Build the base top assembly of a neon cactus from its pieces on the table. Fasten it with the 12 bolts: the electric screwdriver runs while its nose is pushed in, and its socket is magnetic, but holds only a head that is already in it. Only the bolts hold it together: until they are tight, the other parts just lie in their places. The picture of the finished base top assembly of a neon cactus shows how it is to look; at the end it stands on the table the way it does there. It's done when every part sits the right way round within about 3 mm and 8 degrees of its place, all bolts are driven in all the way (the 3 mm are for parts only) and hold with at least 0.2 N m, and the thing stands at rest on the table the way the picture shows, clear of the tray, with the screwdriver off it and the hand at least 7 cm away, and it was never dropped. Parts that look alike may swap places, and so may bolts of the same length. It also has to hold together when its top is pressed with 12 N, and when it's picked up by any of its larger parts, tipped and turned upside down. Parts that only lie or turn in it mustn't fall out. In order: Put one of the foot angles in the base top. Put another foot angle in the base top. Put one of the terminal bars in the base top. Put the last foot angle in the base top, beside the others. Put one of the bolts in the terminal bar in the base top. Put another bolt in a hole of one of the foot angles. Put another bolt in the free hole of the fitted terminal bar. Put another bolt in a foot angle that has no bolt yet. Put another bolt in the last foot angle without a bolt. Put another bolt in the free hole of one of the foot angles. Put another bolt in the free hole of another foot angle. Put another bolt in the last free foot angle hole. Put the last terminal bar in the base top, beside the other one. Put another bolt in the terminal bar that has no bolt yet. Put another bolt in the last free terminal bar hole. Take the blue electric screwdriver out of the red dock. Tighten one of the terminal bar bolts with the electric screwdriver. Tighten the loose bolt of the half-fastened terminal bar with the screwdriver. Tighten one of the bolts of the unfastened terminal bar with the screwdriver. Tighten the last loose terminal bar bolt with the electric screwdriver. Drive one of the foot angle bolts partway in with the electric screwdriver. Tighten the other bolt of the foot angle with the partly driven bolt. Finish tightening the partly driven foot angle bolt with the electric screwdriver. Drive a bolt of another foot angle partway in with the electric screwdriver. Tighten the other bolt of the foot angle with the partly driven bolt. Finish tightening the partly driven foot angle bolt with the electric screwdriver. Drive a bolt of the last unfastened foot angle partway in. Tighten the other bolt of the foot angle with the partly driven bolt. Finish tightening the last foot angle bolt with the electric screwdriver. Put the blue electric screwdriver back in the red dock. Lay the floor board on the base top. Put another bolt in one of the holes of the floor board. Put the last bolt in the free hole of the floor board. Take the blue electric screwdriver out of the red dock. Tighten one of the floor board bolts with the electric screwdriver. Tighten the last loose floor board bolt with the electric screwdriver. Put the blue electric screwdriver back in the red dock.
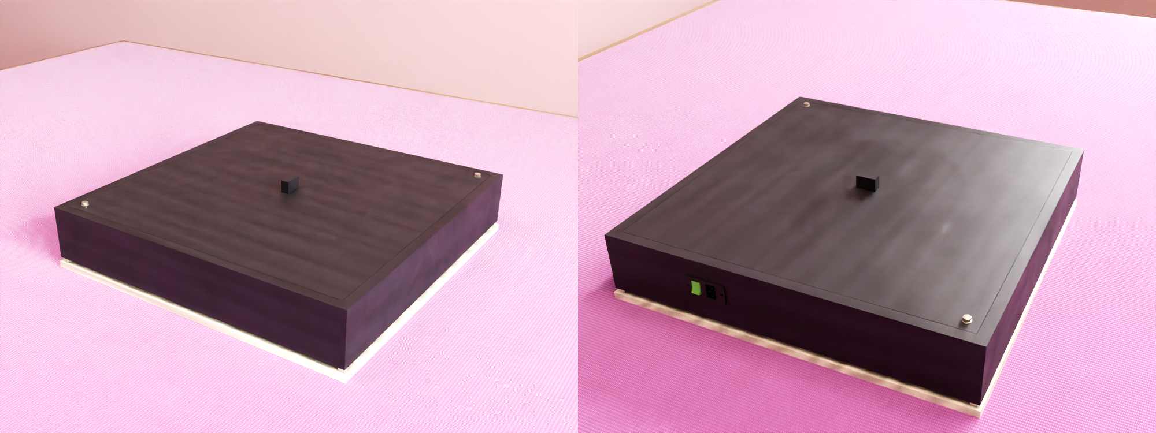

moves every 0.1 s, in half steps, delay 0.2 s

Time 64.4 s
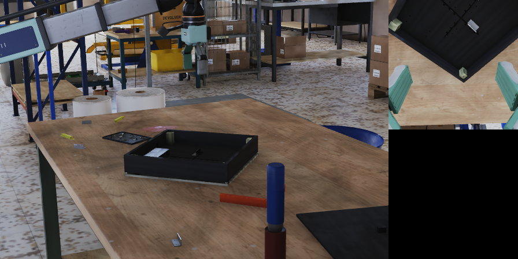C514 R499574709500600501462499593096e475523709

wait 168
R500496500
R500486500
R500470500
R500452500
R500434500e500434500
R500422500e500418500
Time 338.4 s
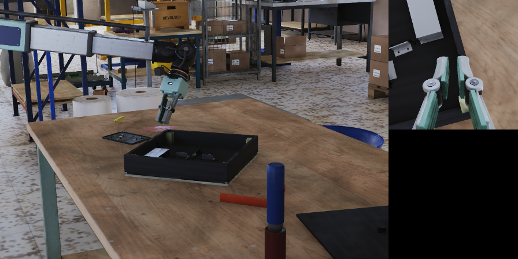C514 R473616746469581450415501553010e467566774

R471504534488450505500
R471506534486450504500
R472506537487450502500
R472506537487450502500
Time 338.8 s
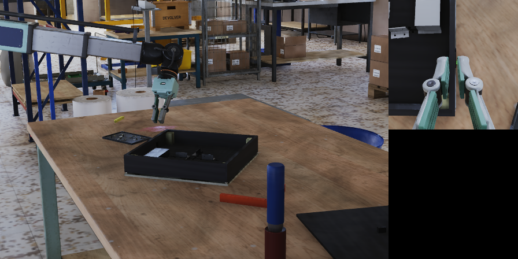C514 R469616751482576438404501529011e456569785

R472506537487452502500
R472506537487452502500
R474508538487452499500
R474508538488450498500
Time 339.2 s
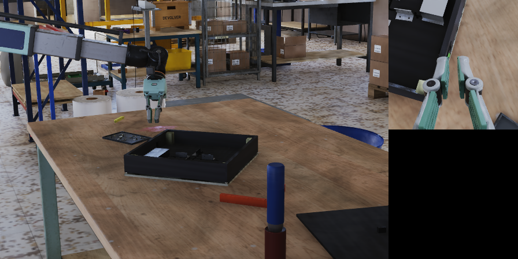C514 R465617756498572430400501504010e443572793

R474508538488450498500
R474508538488450498500
R475508536488450498500
R474508538487450495500
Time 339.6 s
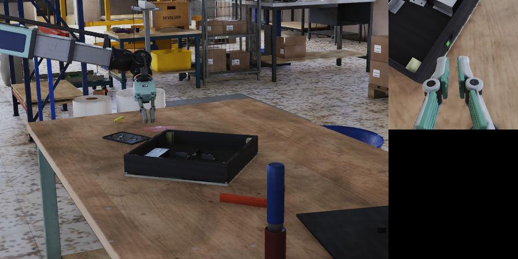C514 R461619762517567427403501478010e428575800

R474510538488450493500
R473510540488450493500
R473510540490450494500
R473510540491450492500
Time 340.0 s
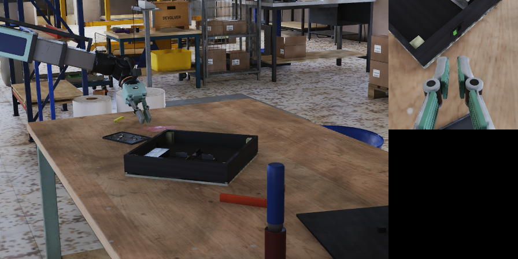C514 R457620768538561430412501453010e413578803

R474510538491450492500
R473512540492450491500
R473512540492450491500
R475514541493450489500
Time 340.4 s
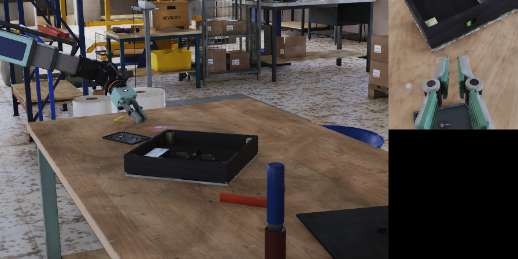C514 R453622774557555439427501432010e399581804

R474514543493450489500
R474516543493450489500
R471518543494450490500
R472520542495450488500
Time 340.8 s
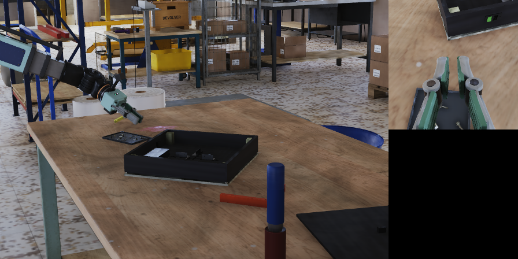C514 R449624780574549454447501415010e386585801

R472522542495450488500
R472524542497450489500
R476522535498460492500
hold
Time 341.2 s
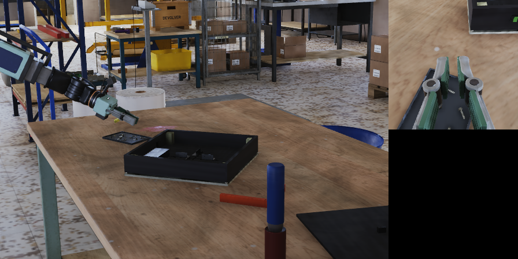C514 R445626786587542474471500404010e375589797

hold
hold
R499502502
hold
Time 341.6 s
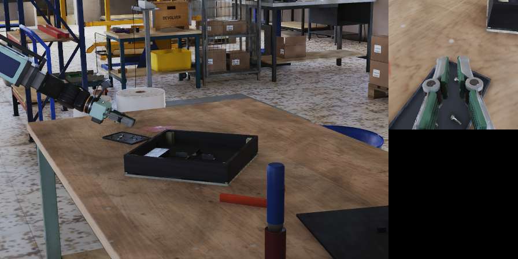C514 R442628790591539485484500401010e370593794

hold
R499502502500496500500
R492510509500488496500
R488520516498480495500
R485528519499478493500
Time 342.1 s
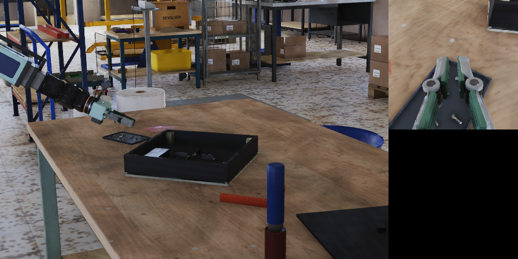C514 R442629790591539486485500401010e370593794

R488532516500480496500
R491532511
R496528507
R498522503
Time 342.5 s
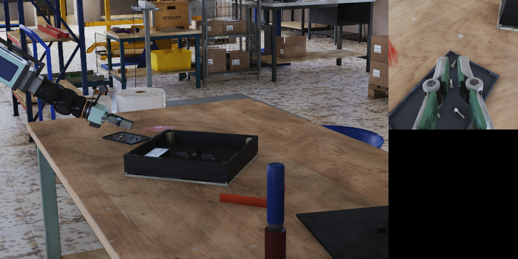C514 R440632792593536495495500400010e367597792

R499514502
R500508500
hold
hold
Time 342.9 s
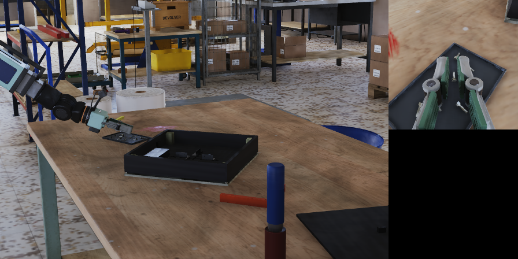C514 R440636793593536498498501400010e367600791

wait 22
R500504500
R500508500
R502514501
R502516501
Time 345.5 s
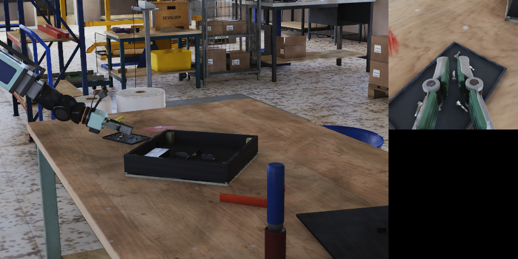C514 R440636793593536498498501400010e367601791

R502516501
R500516500
R500512500
R500508500
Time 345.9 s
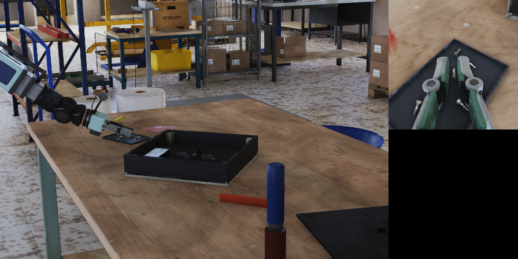C514 R440638793593536498498501400011e367603791

hold
R500504500
hold
R500504500
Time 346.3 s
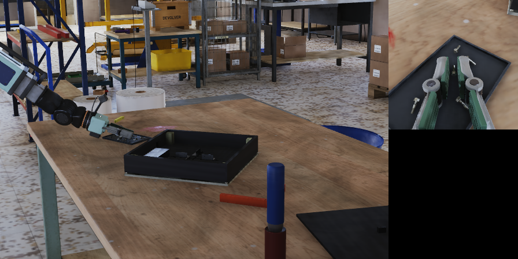C514 R440640793593536498498501400010e368604791

hold
R500500500
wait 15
R500500500500500500490
hold
hold
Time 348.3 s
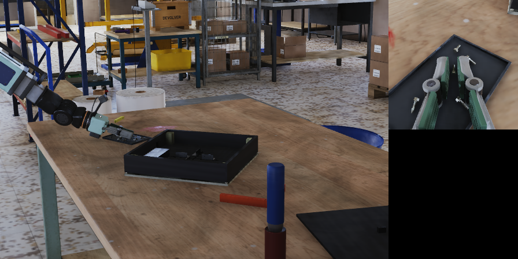C514 R440640793593536498498501400011e368604791

hold
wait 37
R500498500
R500492500
R500484500
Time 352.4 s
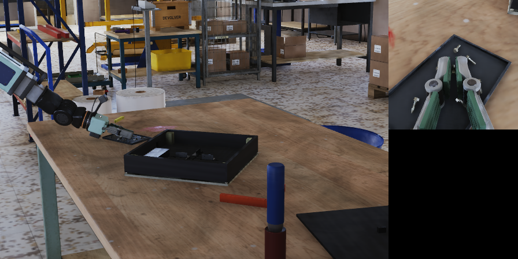C514 R440640793593536498498501400006e368604791

R501474498
R503462495500502500500
R508446486501508503500
R513436477502516505500
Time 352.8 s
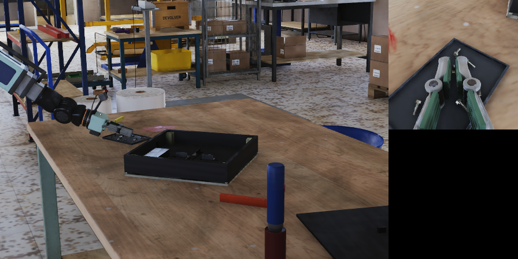C514 R440638793593536498498501400006e367603791

R517438470500522509500
R519450467500528512500
R521462463502530513500
R523470460504532514500
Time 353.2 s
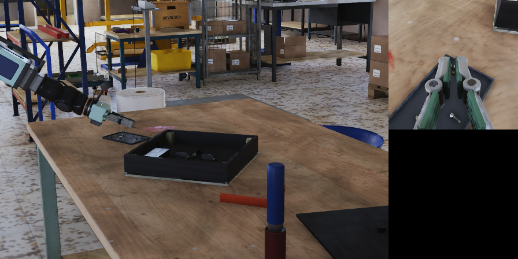C514 R442629790592539491490501401006e369594791

R523474460504530514500
R519482467502526513500
R513488477501520510500
R507494488
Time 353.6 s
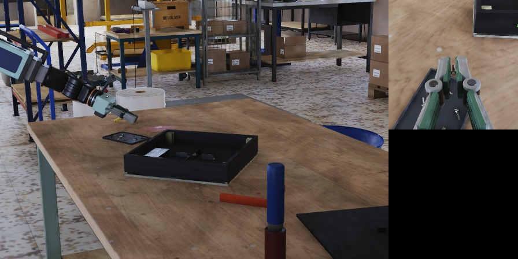C514 R445624784587544479476501403006e374587793

hold
hold
hold
hold
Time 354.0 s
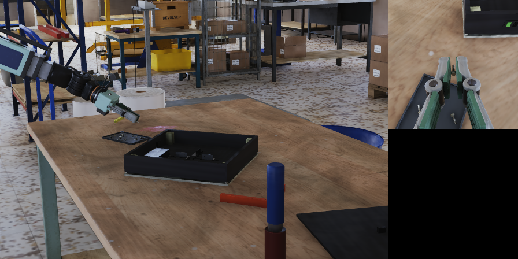C514 R447623782583548472468500405006e377584794

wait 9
R501500498
R503498495502504501500
R507496488502510504500
R511492476503518506500
R517488466504526509500
R522486457506534513500
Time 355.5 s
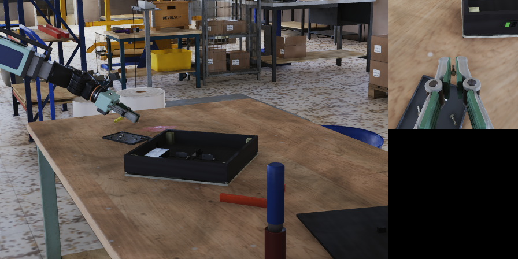C514 R447622781582549471466501406006e378584794

R528482451508540514500
R530482448511544518500
R533480445512546516500
R532482444512546516500
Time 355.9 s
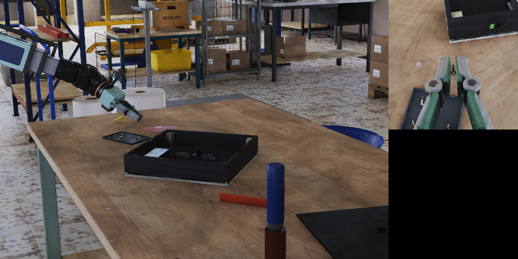C514 R450620775574554460452501412006e385580794

R533484443513546514500
R530486443514546515500
R530488443515546513500
R531490442515548513500
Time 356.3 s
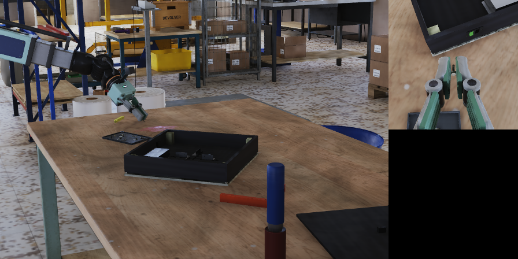C514 R455618768560562449434502425006e398575793

R532490440516548512500
R535490439517548510500
R534490441518546508500
R534492441518546508500
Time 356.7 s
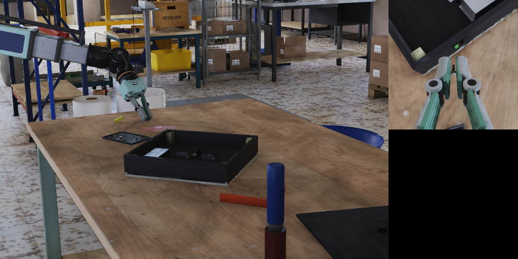C514 R460616758539571442416502446006e413570789

R533494443519546506500
R533496443519548506500
R533496445519548504500
R535496446519548504500
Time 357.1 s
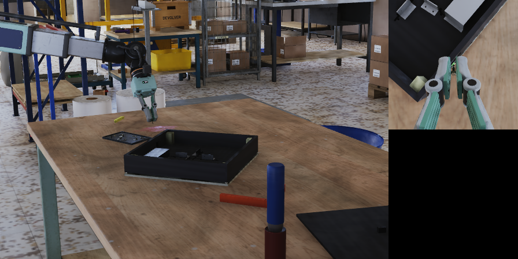C514 R465615749522579442405502468006e428566782

R536498445520546502500
R536498445521546500500
R536498445519546499500
R536498445520546497500
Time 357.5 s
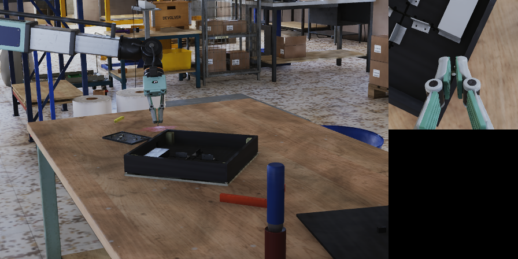C514 R470614740506585447400502493006e442563772

R537498443520546497500
R536498445519548495500
R533498445519548495500
R535500446518548492500
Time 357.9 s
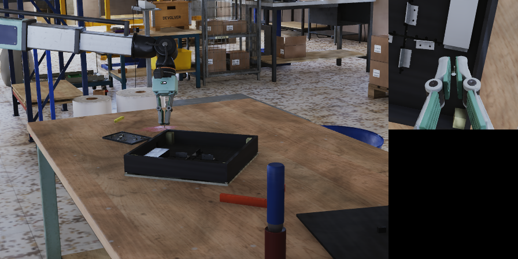C514 R475614733496589455401503514006e454560760

R536500445518546492500
R534502444518546489500
R534502444518546489500
R533502443516546488500
